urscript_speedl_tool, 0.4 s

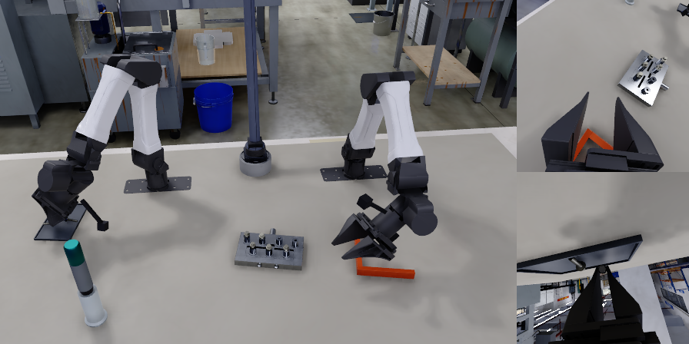R -555 823 939, -76 65 6, -9 -1 -100, 14. L 178 757 762, -72 64 -27, -34 1 94, 45. Camera 847, -1 58 81, 100 1 0

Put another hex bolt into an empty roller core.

speedl(in_tool([-0.036, 0.030, -0.045, -0.08, -0.01, -0.12]), a=5) # right
rq_move(220) # right
speedl(in_tool([0.000, 0.000, 0.000, 0.00, 0.00, 0.00]), a=5) # left
rq_move(100) # left
